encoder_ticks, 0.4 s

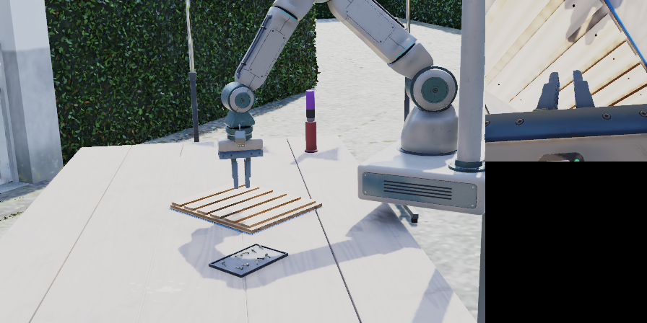R joints -27 39 12 108 -18 34 102, 458 284 80, 2 -3 -100, 78 62 0, 18. Torso joints 513. Base. Camera -453 1706 574, 52 -82 -25, -85 -53 -4
1744,2495,2189,3282,1849,2436,3214,18,513,0,0,2048

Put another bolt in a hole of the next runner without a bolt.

1816,2554,2355,3222,1947,2464,3121,19,514,0,0,2048
